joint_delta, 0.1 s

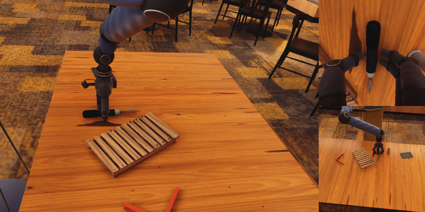R joints 80 30 -121 111 -58 -19 93, 566 -120 24, -3 1 -100, 27 96 0, 46, tips 0 -35 177, 15 33 178, -15 33 178. Torso joints 861. Base. Camera 274 -962 708, 46 67 -58, 86 -50 10

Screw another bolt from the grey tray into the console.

R498501499496502500495501t500500500i500500500m500500500
